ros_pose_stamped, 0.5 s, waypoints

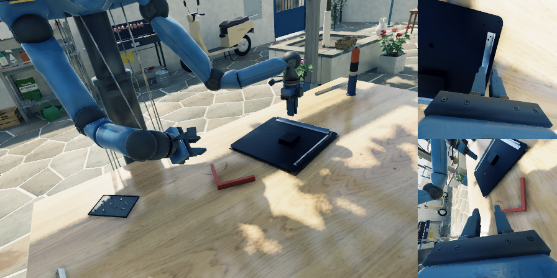R 530 105 939, -37 78 -51, 77 -5 -63, 33. L 404 616 830, 1 1 -100, -25 97 1, 15. Base. Camera 1180 -143 1342, -80 35 -49, 48 86 -16
right_pose: {position: {x: 0.5301, y: 0.1051, z: 0.9387}, orientation: {x: -0.720, y: -0.486, z: -0.075, w: 0.490}}
right_gripper: {position: 0.0330}
left_pose: {position: {x: 0.4037, y: 0.6162, z: 0.8301}, orientation: {x: -0.124, y: 0.992, z: 0.004, w: 0.007}}
left_gripper: {position: 0.0146}
base: {forward: 0.0000, left: 0.0000, turn_left: 0.000}

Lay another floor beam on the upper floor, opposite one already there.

right_pose: {position: {x: 0.5680, y: -0.0004, z: 0.9138}, orientation: {x: -0.606, y: -0.700, z: -0.199, w: 0.320}}
left_pose: {position: {x: 0.4204, y: 0.5934, z: 0.8997}, orientation: {x: -0.334, y: 0.927, z: 0.070, w: 0.156}}
